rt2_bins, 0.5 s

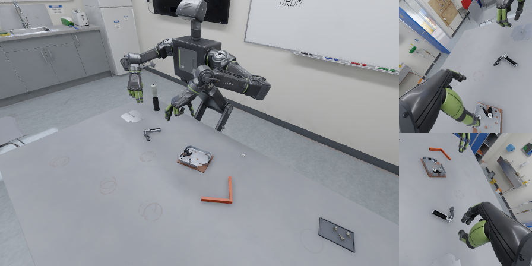R 446 -48 194, -3 -3 -100, 66 75 -4, 20, tips 16 33 122, 23 67 124, 6 69 123, -10 40 64, -21 40 57. L 460 303 242, -1 0 -100, -82 57 0, 96, tips 15 12 123, 23 -102 125, 6 -107 125, -10 -40 66, -22 -39 59. Base. Camera 945 834 714, -59 -50 -63, -66 75 2

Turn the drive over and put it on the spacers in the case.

0 119 201 81 125 130 142 159 126 109 134 129 137 130 128 135 131 128 128 130 128 128 130 128 128 128 128 128 128 0 128 128 128 128 128 128 128 128 128 128 128 128 128 128 128 128 128 128
